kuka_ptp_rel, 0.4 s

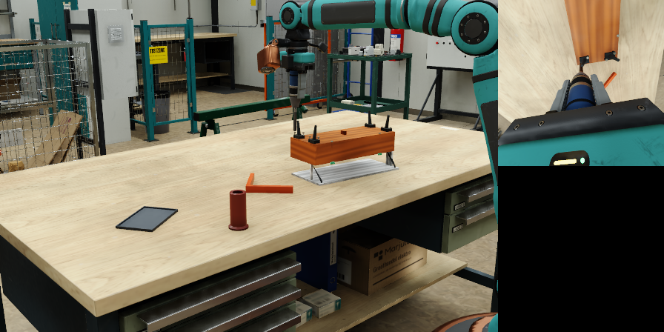R joints -11 12 80 0 88 -79, 767 133 250, 1 2 -100, -100 0 0, 37. Camera -587 1229 505, 80 -54 -26, -57 -82 -2

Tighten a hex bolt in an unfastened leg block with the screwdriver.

PTP_REL {A1 0.02, A2 0.02, A3 0.49, A4 0.00, A5 -0.51, A6 -0.03}
GRIP(26.8)
